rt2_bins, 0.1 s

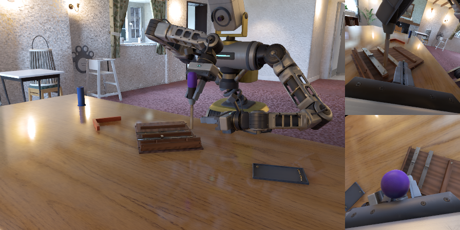R 450 65 945, 51 -10 -85, -19 -98 0, 29. L 402 91 849, 0 -99 -16, -100 0 0, 2. Base. Camera 1312 636 1151, -77 -59 -26, -61 79 0

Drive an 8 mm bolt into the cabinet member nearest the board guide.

0 122 130 136 128 128 128 255 128 128 128 128 128 128 255 128 128 128
